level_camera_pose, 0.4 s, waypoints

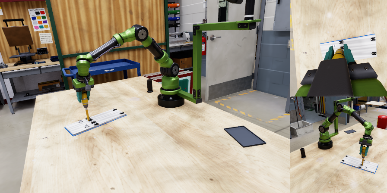R -356 334 992, -26 91 31, 77 0 63, 33. Camera 473, -3 33 94, 100 8 0
R411583498474591531577500563033

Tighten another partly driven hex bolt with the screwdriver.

R411584498474591531577500563000
